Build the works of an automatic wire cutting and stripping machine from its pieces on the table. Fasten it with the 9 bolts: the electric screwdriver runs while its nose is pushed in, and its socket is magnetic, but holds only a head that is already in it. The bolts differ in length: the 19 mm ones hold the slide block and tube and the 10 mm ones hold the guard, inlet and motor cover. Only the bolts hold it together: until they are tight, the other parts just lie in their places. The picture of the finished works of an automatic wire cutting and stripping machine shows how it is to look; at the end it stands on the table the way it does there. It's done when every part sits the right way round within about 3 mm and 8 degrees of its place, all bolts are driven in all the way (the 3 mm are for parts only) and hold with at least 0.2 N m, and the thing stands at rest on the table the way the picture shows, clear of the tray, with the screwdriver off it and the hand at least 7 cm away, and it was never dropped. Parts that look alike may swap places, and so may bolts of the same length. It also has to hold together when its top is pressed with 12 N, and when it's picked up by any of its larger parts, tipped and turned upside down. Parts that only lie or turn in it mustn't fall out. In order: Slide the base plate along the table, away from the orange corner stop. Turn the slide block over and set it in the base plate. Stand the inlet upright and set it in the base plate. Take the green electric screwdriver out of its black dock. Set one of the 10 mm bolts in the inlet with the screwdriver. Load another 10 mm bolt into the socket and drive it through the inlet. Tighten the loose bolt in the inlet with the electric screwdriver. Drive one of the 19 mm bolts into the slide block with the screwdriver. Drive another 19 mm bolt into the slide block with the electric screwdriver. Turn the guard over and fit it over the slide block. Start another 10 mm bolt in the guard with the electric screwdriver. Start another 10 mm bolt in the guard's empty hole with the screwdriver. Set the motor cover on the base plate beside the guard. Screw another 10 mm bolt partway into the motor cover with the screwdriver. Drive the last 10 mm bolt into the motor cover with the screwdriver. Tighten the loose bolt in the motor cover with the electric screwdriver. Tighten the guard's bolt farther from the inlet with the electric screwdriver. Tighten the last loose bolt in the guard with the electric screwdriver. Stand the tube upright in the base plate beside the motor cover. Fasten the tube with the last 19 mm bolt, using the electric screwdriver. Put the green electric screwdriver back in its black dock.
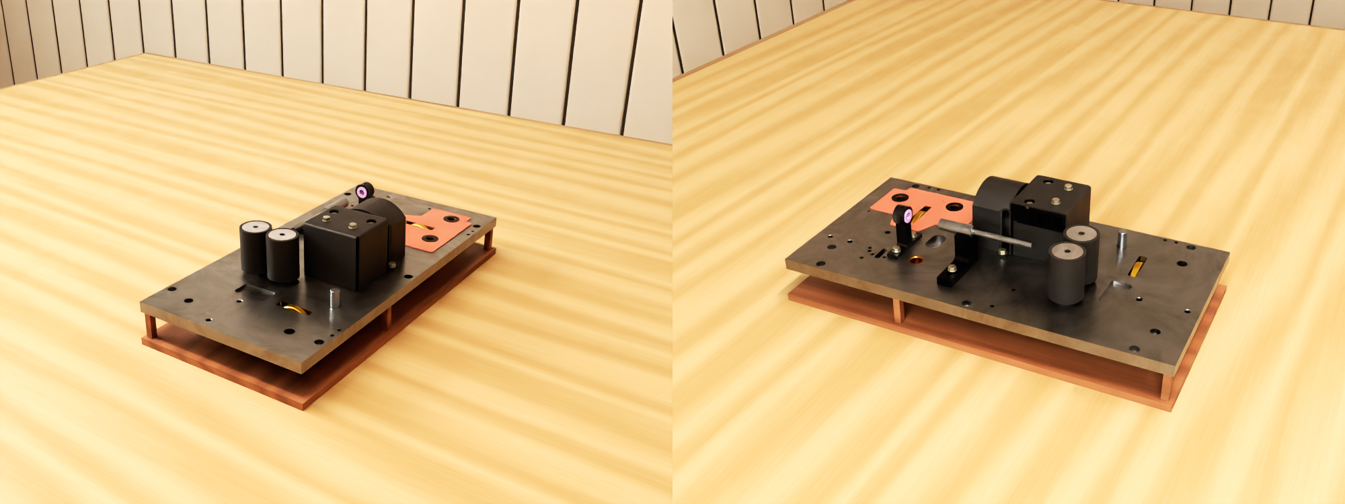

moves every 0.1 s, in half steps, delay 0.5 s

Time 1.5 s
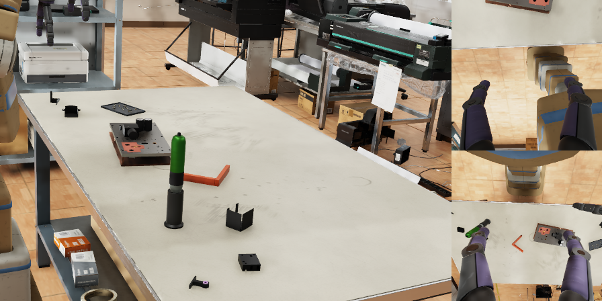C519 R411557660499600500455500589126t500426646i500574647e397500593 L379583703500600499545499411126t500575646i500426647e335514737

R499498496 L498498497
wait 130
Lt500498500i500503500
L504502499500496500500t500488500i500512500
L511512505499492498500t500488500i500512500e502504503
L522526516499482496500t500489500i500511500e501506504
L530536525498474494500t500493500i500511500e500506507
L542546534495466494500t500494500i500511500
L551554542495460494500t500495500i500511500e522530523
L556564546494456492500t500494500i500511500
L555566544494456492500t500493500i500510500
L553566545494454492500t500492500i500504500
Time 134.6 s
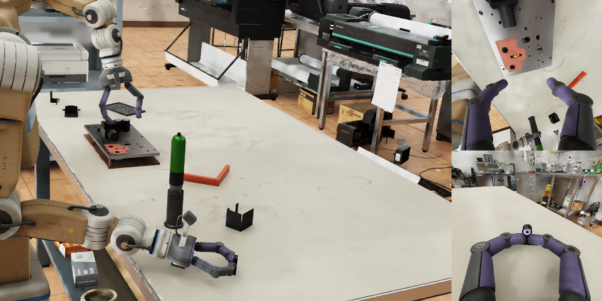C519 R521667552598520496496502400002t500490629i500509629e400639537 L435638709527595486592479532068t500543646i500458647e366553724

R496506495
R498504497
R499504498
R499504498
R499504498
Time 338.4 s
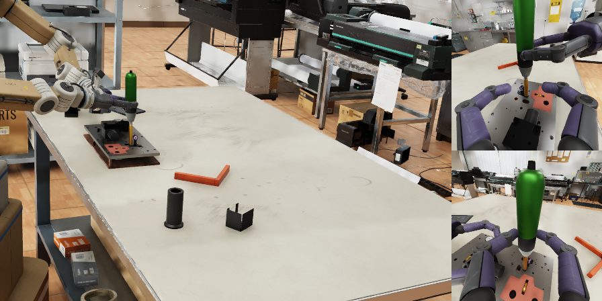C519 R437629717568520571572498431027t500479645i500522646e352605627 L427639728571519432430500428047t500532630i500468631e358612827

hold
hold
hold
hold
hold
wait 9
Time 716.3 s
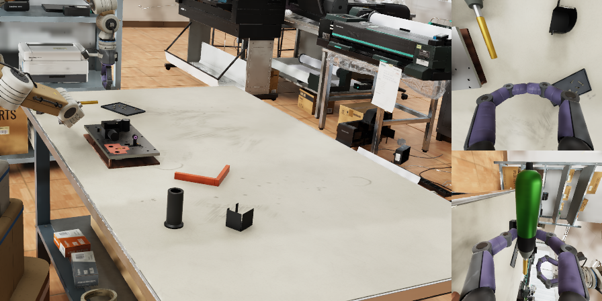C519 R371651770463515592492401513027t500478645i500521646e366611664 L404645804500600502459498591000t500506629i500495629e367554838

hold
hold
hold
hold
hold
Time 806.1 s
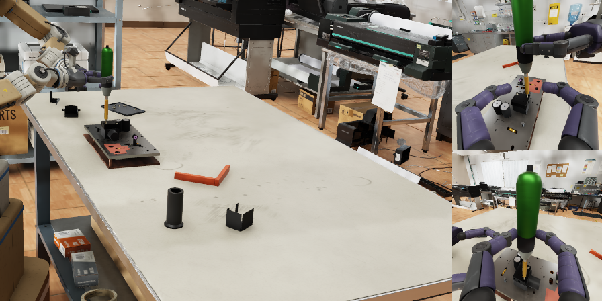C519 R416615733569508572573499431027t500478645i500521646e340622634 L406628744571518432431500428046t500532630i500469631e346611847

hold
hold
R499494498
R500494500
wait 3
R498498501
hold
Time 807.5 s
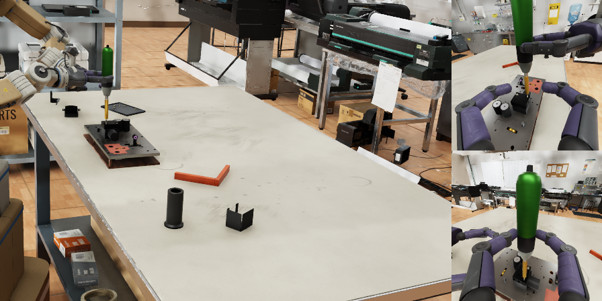C519 R416615732569508572573499431027t500478645i500521646e340622634 L406628744571518432431501428046t500532630i500469631e346611847

hold
hold
hold
hold
hold
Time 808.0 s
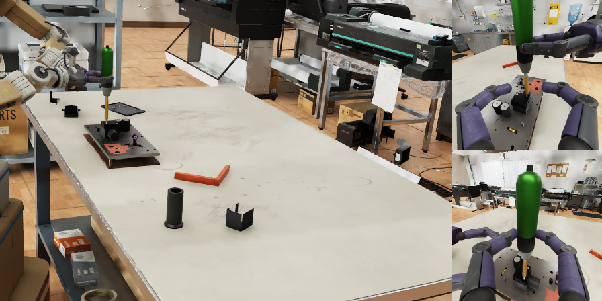C519 R416615732569508572573499431027t500478645i500521646e340622634 L406628744571518432431501428046t500532630i500469631e346611847

hold
hold
hold
R497494502
hold
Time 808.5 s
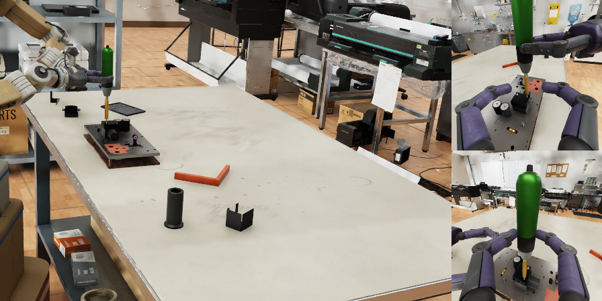C519 R416615732569508572573499431027t500478645i500521646e340622634 L406628744571518432431501428046t500532630i500469631e346611847

hold
R497496500
R494498499
hold
R497500500
hold
R497496500
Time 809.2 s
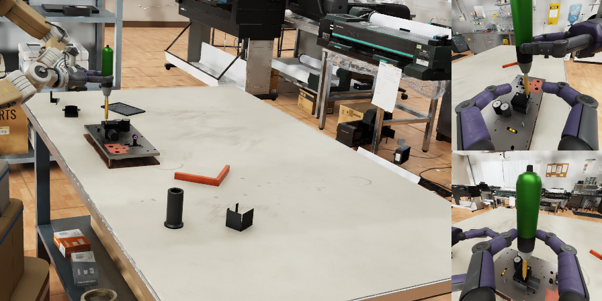C519 R416615733569508572573499431027t500478645i500521646e340622634 L406628744571518432431501428046t500532630i500469631e346611847

hold
hold
hold
hold
hold
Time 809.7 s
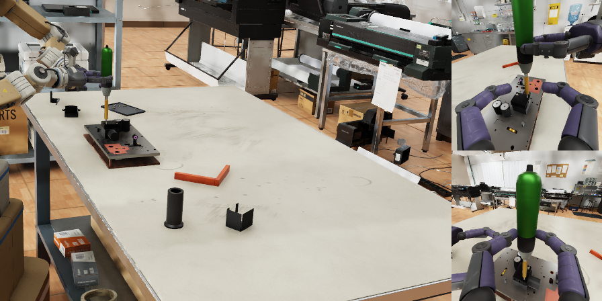C519 R416615733569508572573499431027t500478645i500521646e340622634 L406628744571518432431501428046t500532630i500469631e346611847

hold
hold
hold
R498496501
R498494501
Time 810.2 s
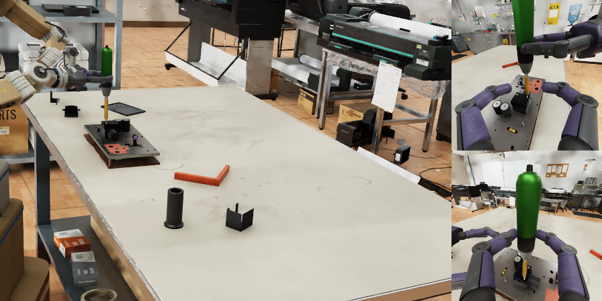C519 R416615732569508572573499431027t500478645i500521646e340622633 L406628744571518432431501428046t500532630i500469631e346611847

hold
R497492500
R497490500
hold
hold
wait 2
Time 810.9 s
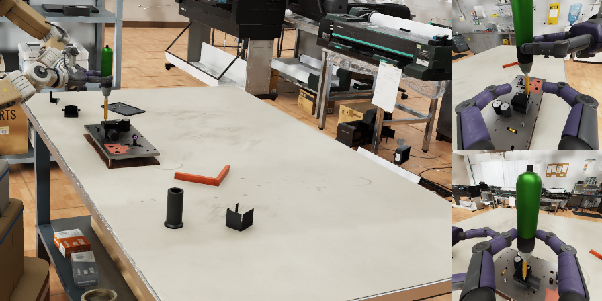C519 R416615733569508572573499431027t500478645i500521646e340622634 L406628744571518432431501428046t500532630i500469631e346611847

hold
hold
hold
hold
hold
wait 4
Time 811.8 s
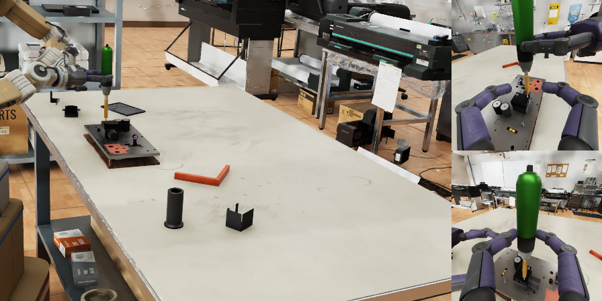C519 R416614732569508572573499431027t500478645i500521646e340621633 L406628744571518432431501428046t500532630i500469631e346611847

hold
hold
hold
hold
hold
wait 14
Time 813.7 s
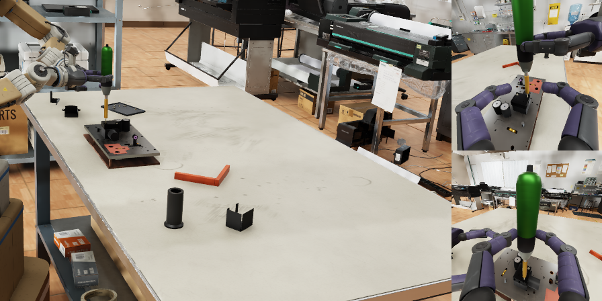C519 R416614732569508572573499431027t500478645i500521646e340621633 L406628744571518432431501428046t500532630i500469631e346611847

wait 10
R498496501
R498498501
hold
R498500501
hold
R497498500
R497498500
R497500500
R497500500
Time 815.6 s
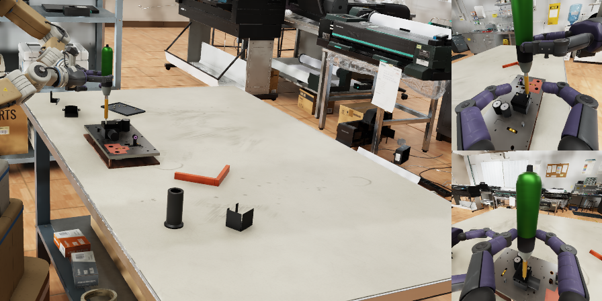C519 R416614733569508572573499431027t500478645i500521646e340622634 L406628744571518432431501428046t500532630i500469631e346611847

R497500500
R497500500
hold
R498500501
R500504500
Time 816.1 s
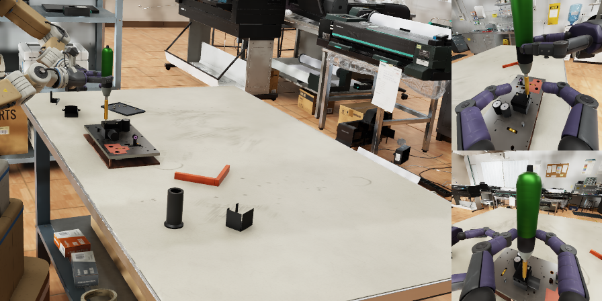C519 R416615733569508572573499431027t500478645i500521646e340622634 L406628744571518432431501428046t500532630i500469631e346611847

R498506501
R497504500
R496500501
R497500500
hold
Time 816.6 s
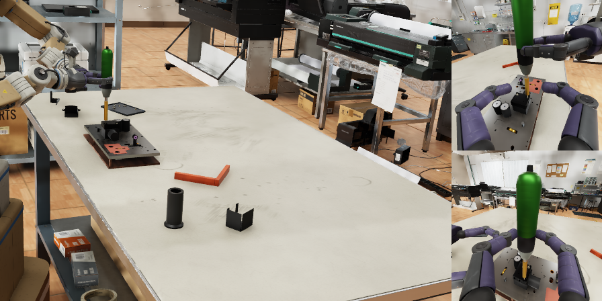C519 R416616733569508572573499431027t500478645i500521646e339622634 L406628744571518432431501428046t500532630i500469631e346611847

R498498501
R498498501
R498500501
R497500500
R497496500
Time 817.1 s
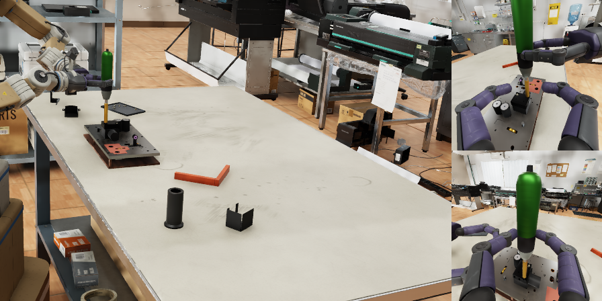C519 R416618733569508572573499431027t500478645i500521646e338623634 L406628744571518432431501428046t500532630i500469631e346611847

hold
hold
hold
hold
hold
hold
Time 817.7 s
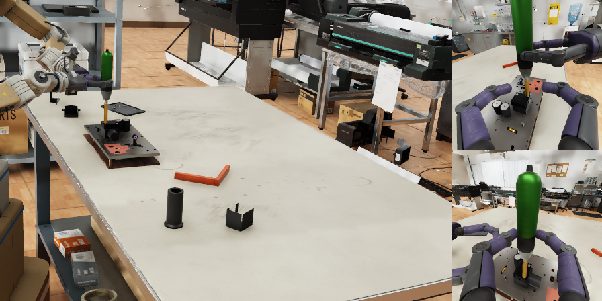C519 R416618733569508572573499431027t500478645i500521646e338623634 L406628744571518432431501428046t500532630i500469631e346611847

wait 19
R497498500 L504498495
R497500500 L514500485
R497502500 L527502473
R497506500 L539504462
R497508500 L542502462
L538498464
R498506501 L527496473t500497500i500505500
L517494483
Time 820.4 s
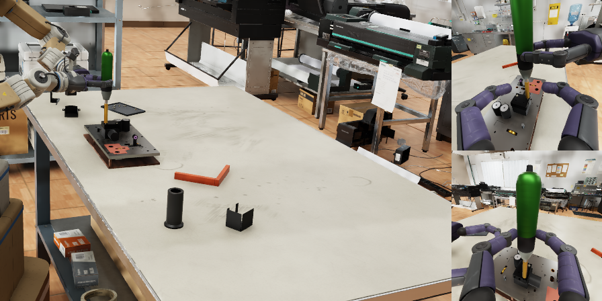C519 R416618733569508572573499431027t500478645i500521646e338623634 L407628743571518432431501428046t500532630i500469631e347611846

R496506501 L508494494t500497500i500505500
R496506501 L502496499t500494500i500505500
Li500505500
R498506501 Li500505500
L498498501t500497500i500505500
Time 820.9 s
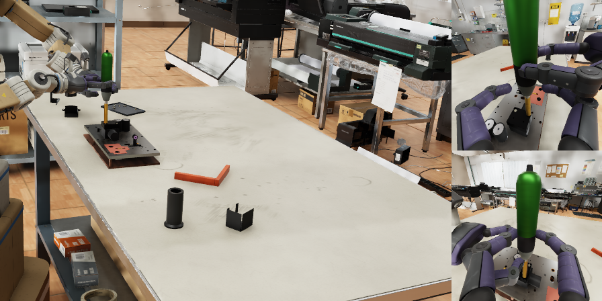C519 R416619733569507572572499431027t500478645i500521646e338623634 L417629733571518432431501428045t500531630i500469631e353611836

R497506500 Li500505500
R497508500 Lt500499499i500505498
Lt500493495i500514492
L500498500t500486492i500523486
L497498500t500485491i500524485
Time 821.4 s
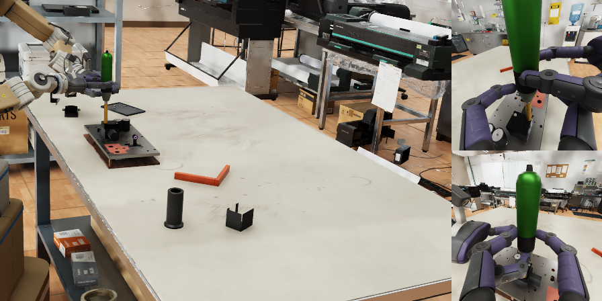C519 R416619733569507572573499431027t500478645i500521646e338624635 L419628733571518432431501428031t500524630i500477631e354611835

L497498502t500483492i500525486
R498508501
L497498502
L498498501
Li500525485
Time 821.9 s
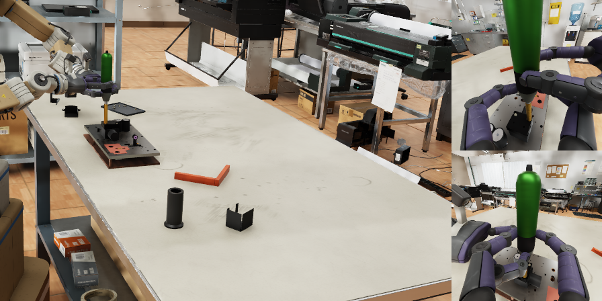C519 R416619733569507572573499431027t500478645i500521646e337624635 L419629733571518432431501428026t500523629i500480629e354611835

R497506500
L497498500
R497506500
hold
hold
